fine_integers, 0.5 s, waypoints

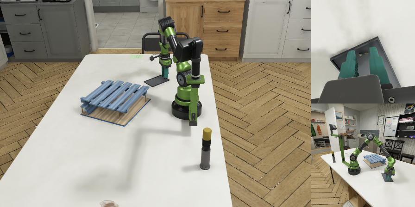R 141 -400 32, 0 -1 -100, -44 90 -1, 22. Camera 27 1501 971, 8 -85 -52, -100 -8 -3
14149,-40012,3246,-7120,30594,-84,2200

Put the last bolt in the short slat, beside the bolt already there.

15265,-39333,1662,-7152,30579,-87,2198
